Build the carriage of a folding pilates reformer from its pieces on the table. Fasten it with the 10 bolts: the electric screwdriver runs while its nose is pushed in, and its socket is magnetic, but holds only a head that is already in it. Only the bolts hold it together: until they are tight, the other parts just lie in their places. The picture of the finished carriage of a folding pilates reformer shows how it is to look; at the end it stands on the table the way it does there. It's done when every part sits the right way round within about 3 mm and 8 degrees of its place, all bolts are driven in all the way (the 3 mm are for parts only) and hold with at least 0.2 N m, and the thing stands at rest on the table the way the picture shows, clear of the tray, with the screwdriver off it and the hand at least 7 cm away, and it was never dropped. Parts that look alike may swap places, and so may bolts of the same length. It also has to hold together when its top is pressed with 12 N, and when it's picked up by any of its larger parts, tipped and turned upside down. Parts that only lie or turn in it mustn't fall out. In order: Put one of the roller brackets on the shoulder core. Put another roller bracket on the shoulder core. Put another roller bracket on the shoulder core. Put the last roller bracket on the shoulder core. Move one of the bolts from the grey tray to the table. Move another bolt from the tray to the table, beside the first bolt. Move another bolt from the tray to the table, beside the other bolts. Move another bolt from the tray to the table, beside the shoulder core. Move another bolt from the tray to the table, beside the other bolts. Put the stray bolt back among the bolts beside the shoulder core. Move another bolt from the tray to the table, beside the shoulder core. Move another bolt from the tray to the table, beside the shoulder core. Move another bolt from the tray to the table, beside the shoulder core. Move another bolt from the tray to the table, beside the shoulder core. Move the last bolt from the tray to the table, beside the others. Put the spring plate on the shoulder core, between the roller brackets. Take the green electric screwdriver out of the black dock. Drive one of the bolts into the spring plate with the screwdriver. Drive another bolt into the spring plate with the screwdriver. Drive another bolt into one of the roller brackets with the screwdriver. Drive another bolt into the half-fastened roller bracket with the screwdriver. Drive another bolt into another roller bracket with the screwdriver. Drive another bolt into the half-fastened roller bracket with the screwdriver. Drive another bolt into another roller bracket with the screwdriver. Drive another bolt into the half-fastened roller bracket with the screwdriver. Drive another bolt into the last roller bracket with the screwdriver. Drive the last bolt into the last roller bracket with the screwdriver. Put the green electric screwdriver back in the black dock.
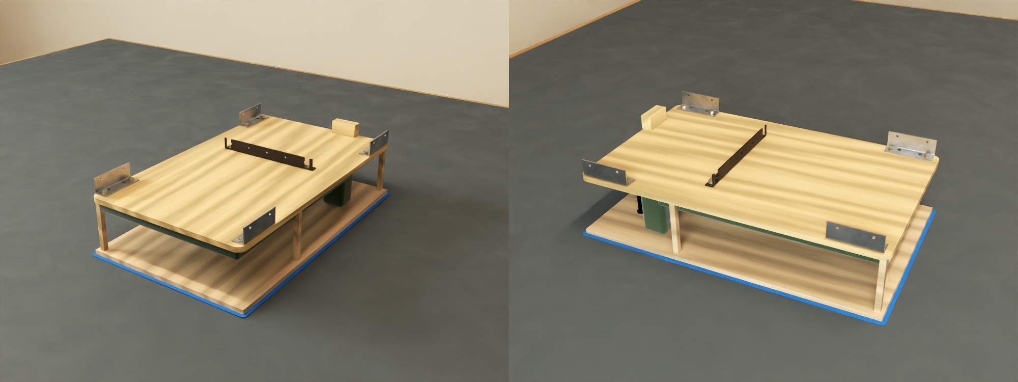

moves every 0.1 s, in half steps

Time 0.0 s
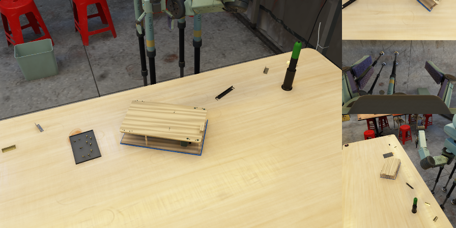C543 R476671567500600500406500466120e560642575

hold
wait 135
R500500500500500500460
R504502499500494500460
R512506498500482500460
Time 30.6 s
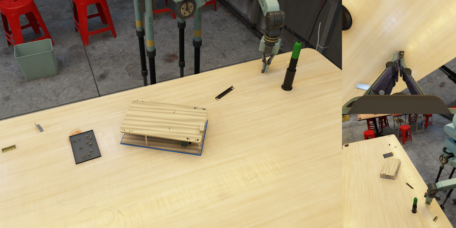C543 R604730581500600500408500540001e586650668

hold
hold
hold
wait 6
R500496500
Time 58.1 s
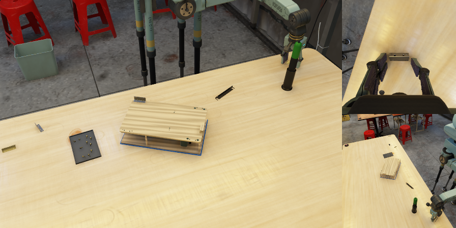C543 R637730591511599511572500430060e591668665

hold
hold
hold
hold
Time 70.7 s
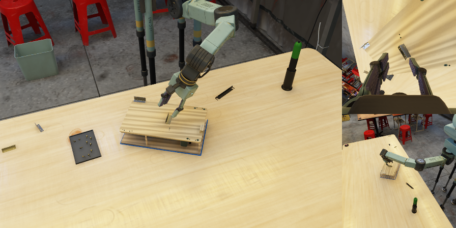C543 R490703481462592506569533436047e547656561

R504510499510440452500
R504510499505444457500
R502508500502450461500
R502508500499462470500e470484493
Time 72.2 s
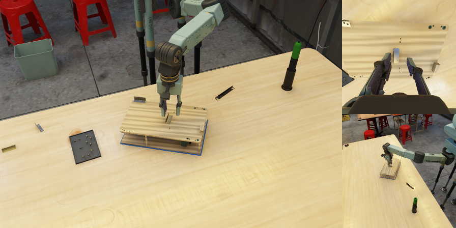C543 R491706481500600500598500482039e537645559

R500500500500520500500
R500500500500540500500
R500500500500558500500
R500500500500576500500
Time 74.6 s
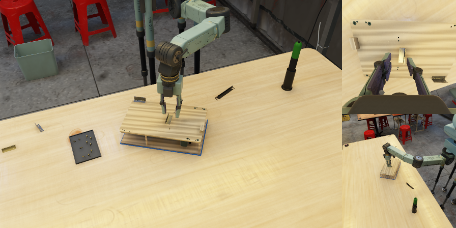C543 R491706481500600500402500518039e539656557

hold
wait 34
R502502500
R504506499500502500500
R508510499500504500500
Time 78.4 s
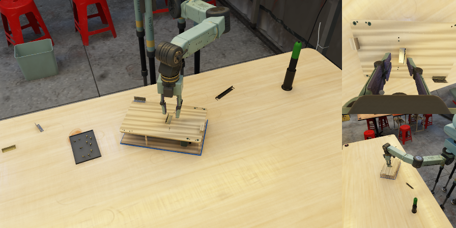C543 R492706481500600500402500518039e540656557

R510514496500506500500
R510514496500506500500
R507514495500506500500
R506512497500504500500
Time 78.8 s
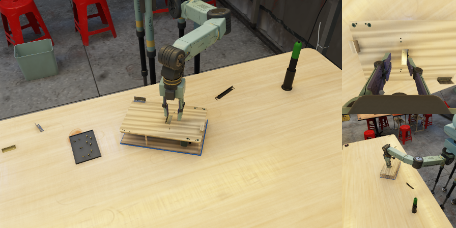C543 R494709480500600500403500523039e540658557

R504510499
R502508500
R500506500
R498506500
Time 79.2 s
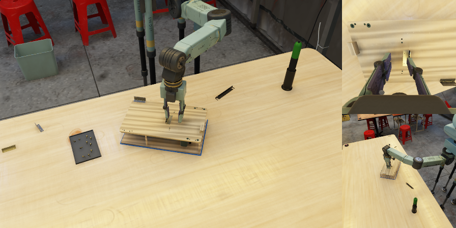C543 R494711480500600500403500523039e541659557

hold
R496506503
R494506503
R494506503
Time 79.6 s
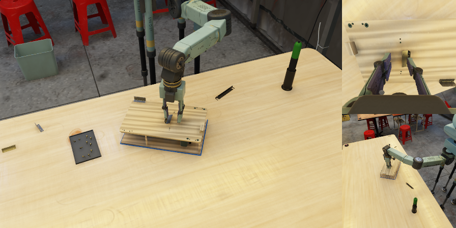C543 R493711480499600500403500523040e541659557

R496506501
R494504499
R494502499
R494504501
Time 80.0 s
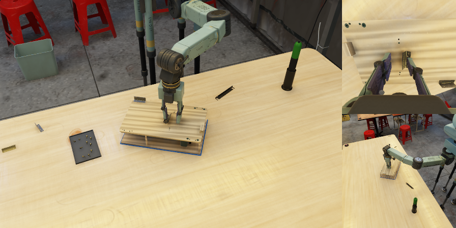C543 R492712480500600500403500523039e540659557

R496504503
R496506503
R496504501
R496504501
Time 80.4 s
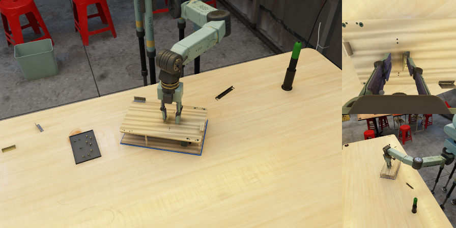C543 R491713481500600500403500523039e540660556

hold
hold
R496498503
R492496501
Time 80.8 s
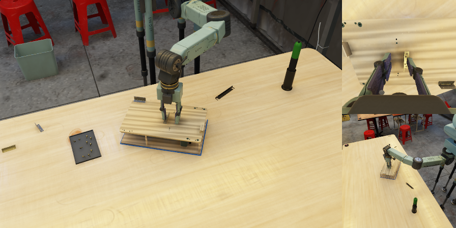C543 R491713481500600500403500523039e540660556

R488494502
R488496502
R490498504
R492498501
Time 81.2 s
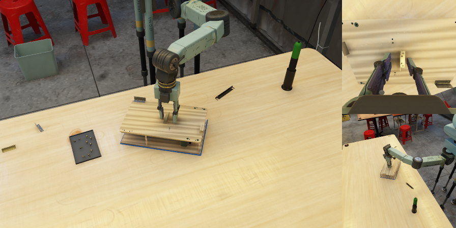C543 R489713482500600500403500523039e539659556

R494498501
hold
hold
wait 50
R500500500500500500484
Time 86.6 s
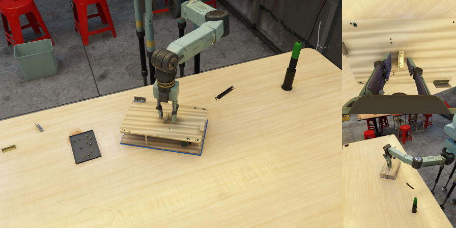C543 R488712482500600500403500523039e539659556

R500502500
R502502500
R502502502
R502502502
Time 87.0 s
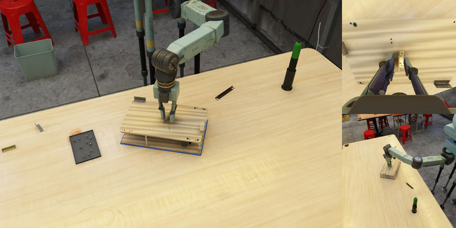C543 R488713482500600500403500523023e539659556

R500502500500498500500
hold
R500500500500500500476
hold
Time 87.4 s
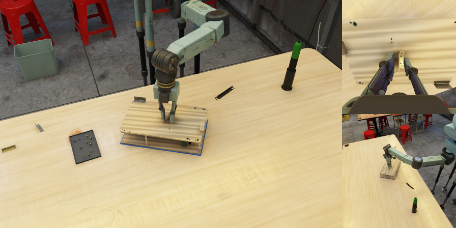C543 R488713482500600500403500523023e539660556

hold
hold
hold
hold
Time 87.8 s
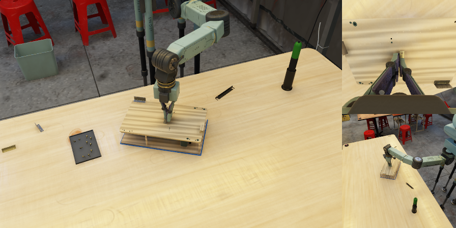C543 R488713482500600500403500523001e539660556

hold
hold
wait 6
R500496500
R500490500
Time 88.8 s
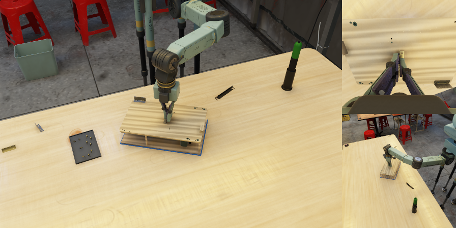C543 R488713482500600500403500523000e539659556

R502478502500492500500
R505468505500480500500
R517464507500464500500
R531464513500448500500
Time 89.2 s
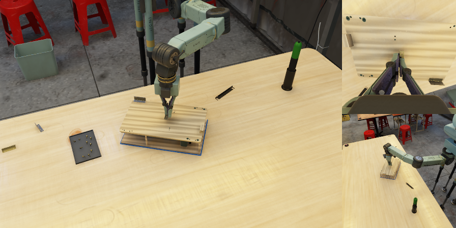C543 R489707483500600500400500509000e540656557

R546474521502430500500
R558482529502416500500
R566494531500412500500
R572498532500410500500e558478543
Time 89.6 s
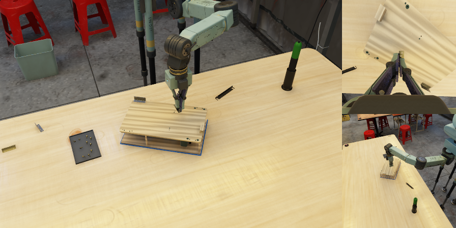C543 R501703488500600500411500455000e550652563

R572500532502410502500
R567502535502412502500
R560502532500420500500
R553502527500432500500
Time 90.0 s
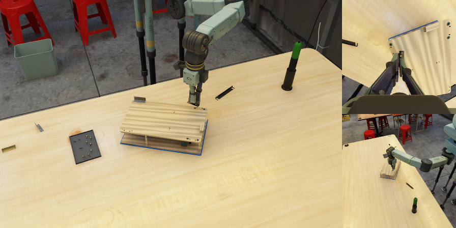C543 R515703495500600500453500412000e561648573

R540502520502450500500
R528502511502466500500
R513502504500482500500
hold
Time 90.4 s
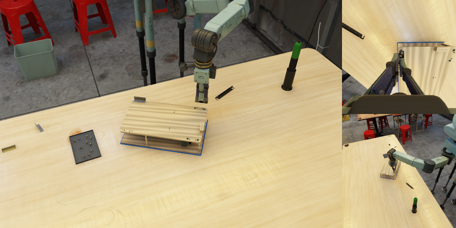C543 R521704497500600500478500402000e564647577

hold
R500500500
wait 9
R498504500
R496508503
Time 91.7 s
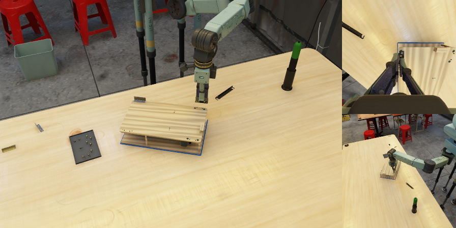C543 R521704498500600500479500402000e565647577

R494516503
R492522501
R492524501
R494522501
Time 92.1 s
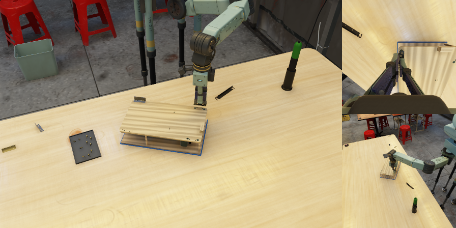C543 R519708498500600500479500402000e565649576

R498520500
R500518500
R502516500
R502512500
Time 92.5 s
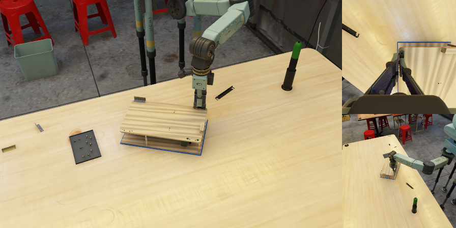C543 R519712498500600500479500402000e565651576

R500508500
R500506500
R500508500
hold
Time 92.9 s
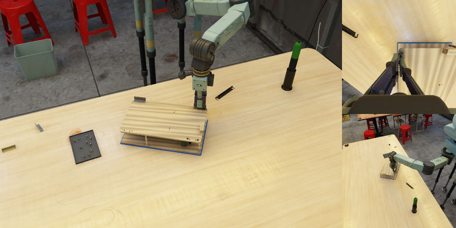C543 R519713498500600500479500402000e565651576

R500506498
hold
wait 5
R500506500500500500514
R500506500500500500508
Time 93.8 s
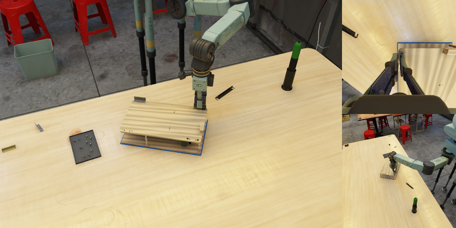C543 R519714498500600500479500402009e565651576

hold
hold
R500496500500500500516
R500490498
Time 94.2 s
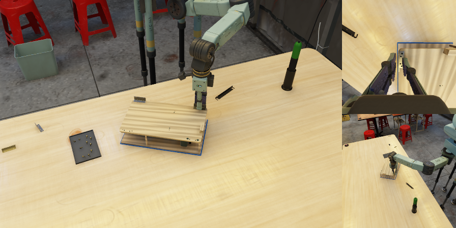C543 R519713498500600500479500402020e565651576

R502480498
R502472498
R502466498
R500462498
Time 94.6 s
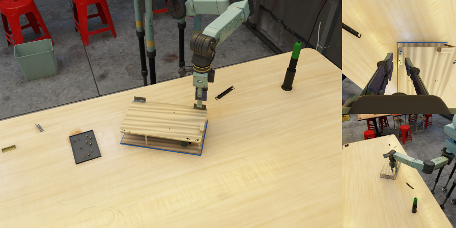C543 R520707497500600500479500402030e565649576

R498468500
R498476502
R500486502
hold
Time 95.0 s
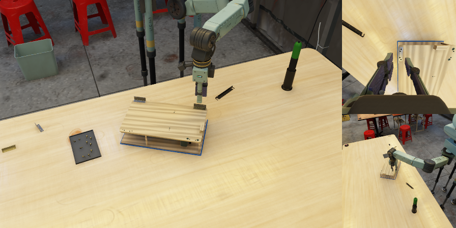C543 R520703498500600500479500402030e564647576

hold
hold
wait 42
B500499500
B500497500
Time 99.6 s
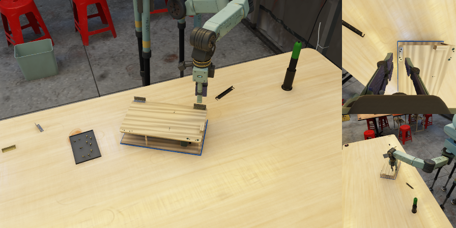C543 R519703498500600500479500402030e564647576

B499492500
B499488500
B499483500
B499479500
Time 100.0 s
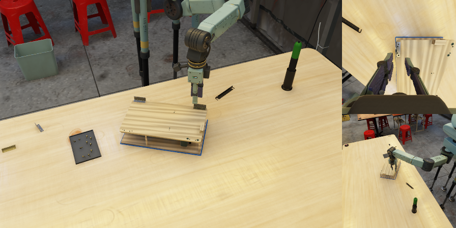C543 R514703496500600500479500402030e560647575

B498474500
B498471500
B498468500
B498465500
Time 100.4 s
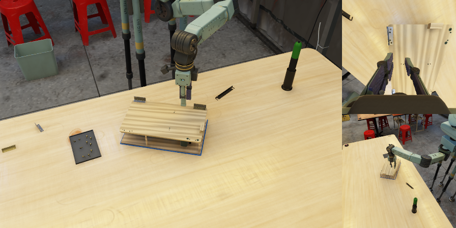C543 R504703493500600500479500402030e549647572

B497462500
B497460500
B497458500
B497456500
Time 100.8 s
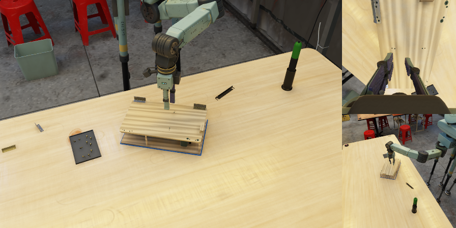C543 R486703488500600500479500402030e533647568

B497454500
B497453500
B497454500
B497454500
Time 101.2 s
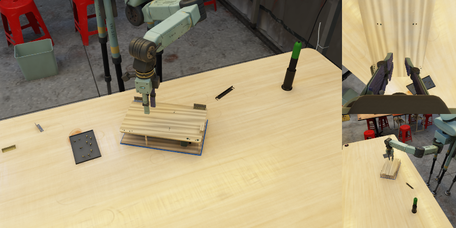C543 R468703483500600500479500402030e514647562

B497454500
B497455500
B497456500
B497459500
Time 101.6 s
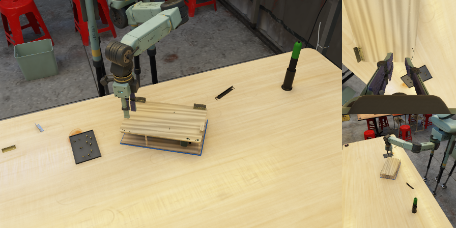C543 R450703478500600500479500402030e496647557

B497461500
B497464499
B497467499
B498470500
